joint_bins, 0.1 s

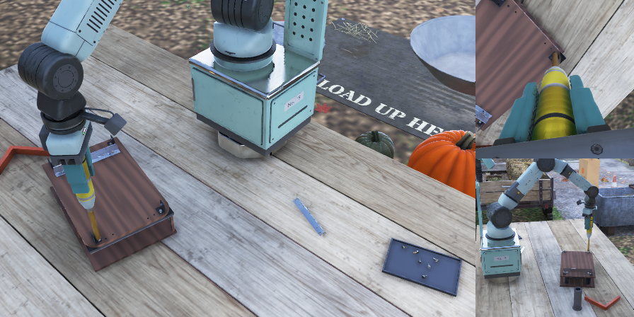R joints -14 39 -9 89 8 52 49, 532 50 248, 0 1 -100, 73 68 1, 35. Camera 835 708 871, -56 -51 -66, -67 75 -1

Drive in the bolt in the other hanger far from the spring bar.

126 123 128 134 128 126 130 0
